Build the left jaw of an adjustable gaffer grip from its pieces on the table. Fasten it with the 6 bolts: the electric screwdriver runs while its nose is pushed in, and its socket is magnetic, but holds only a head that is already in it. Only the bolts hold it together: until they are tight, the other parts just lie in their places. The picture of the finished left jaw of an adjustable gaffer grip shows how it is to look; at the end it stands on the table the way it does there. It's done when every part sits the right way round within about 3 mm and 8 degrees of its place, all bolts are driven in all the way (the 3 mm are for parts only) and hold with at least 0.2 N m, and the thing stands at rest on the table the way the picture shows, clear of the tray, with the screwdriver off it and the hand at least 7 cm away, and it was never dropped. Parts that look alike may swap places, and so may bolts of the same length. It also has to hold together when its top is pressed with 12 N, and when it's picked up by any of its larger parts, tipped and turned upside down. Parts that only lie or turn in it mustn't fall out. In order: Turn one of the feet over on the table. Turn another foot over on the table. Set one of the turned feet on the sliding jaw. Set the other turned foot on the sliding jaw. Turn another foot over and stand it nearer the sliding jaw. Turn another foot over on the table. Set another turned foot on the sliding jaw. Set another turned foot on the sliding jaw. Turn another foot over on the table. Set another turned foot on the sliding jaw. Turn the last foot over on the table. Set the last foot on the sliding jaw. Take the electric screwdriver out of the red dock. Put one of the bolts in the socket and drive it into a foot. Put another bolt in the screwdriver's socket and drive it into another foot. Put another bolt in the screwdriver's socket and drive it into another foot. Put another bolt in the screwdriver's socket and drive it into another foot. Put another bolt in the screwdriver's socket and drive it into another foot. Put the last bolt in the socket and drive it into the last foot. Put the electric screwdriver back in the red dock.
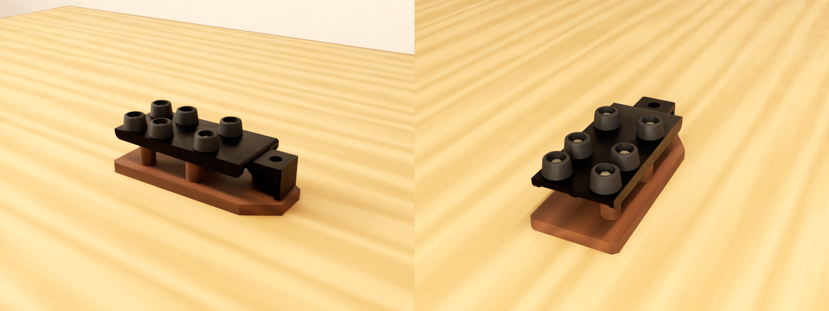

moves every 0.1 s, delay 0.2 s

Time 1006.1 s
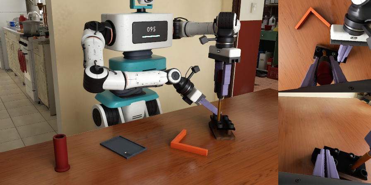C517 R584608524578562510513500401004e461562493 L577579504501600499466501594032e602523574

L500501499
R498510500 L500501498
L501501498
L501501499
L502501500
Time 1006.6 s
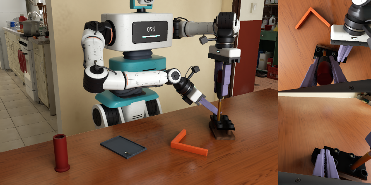C517 R584608524578562510513499401004e461562493 L577579503501600500466500594032e601522573

hold
L501501501
hold
hold
R498510499 L500501499
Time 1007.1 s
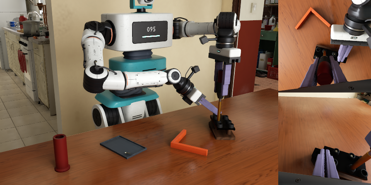C517 R584608524578562510513499401004e461562493 L577579504501600499466501594032e602523574

hold
hold
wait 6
L501503500
L501505500
hold
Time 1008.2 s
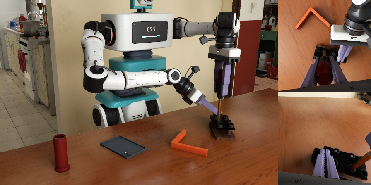C517 R584608524578562510513500401004e461562493 L577579504501600499466501594032e602523574

L500505499
L500505499
L500506500
hold
hold
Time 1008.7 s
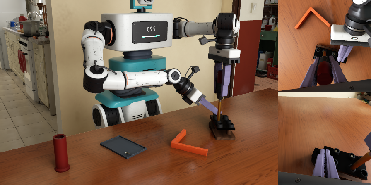C517 R584608524578562510513499401004e461562493 L577580504501600499466501594032e602523574

L501505499
L501506499
hold
hold
L501506500
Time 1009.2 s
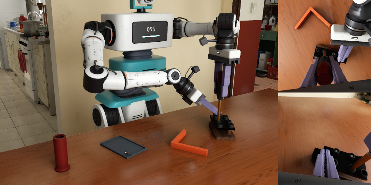C517 R584608524578562510513499401004e461562493 L577580503501600500466501594032e602523574

hold
hold
hold
hold
L500506500
